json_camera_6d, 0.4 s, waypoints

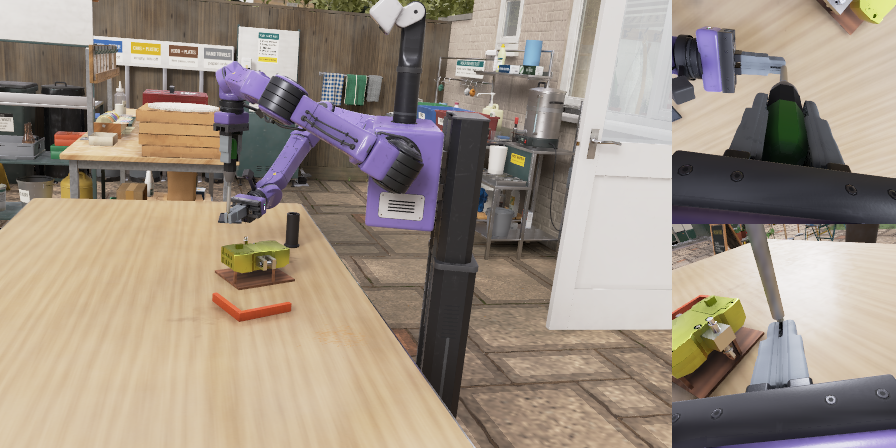R -297 -19 1767, -41 36 -84, -91 -16 38, 2. L -287 -181 1712, -8 96 26, -46 19 -87, 32. Base. Camera 1320, 7 -96 -25
{"right": {"position": [-0.297, -0.019, 1.767], "rotation": [0.002, -0.920, -0.392, -0.912, -0.163, 0.376], "gripper": 0.002}, "left": {"position": [-0.287, -0.181, 1.712], "rotation": [0.884, 0.184, -0.431, -0.462, 0.193, -0.866], "gripper": 0.032}, "base": [0.000, 0.000, 0.000]}

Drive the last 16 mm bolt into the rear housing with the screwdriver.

{"right": {"position": [-0.297, -0.020, 1.766], "rotation": [0.004, -0.921, -0.390, -0.912, -0.163, 0.376], "gripper": 0.003}, "left": {"position": [-0.287, -0.181, 1.713], "rotation": [0.988, 0.106, -0.110, -0.133, 0.242, -0.961], "gripper": 0.026}, "base": [0.000, 0.000, 0.000]}
